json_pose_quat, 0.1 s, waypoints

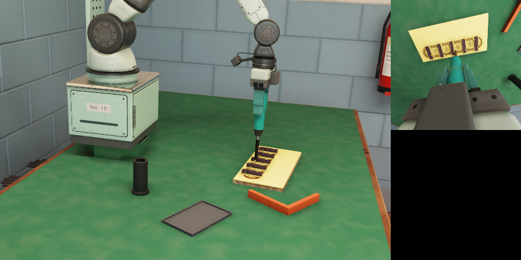R 449 -5 185, 0 -1 -100, -12 -99 1, 34. Camera 577 -1385 552, -21 93 -31, 97 24 4
{"arm": {"position": [0.449, -0.005, 0.185], "rotation": [0.007, 0.998, -0.062, 0.000], "gripper": 0.034}}

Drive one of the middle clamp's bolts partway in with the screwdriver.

{"arm": {"position": [0.458, -0.004, 0.185], "gripper": 0.000}}
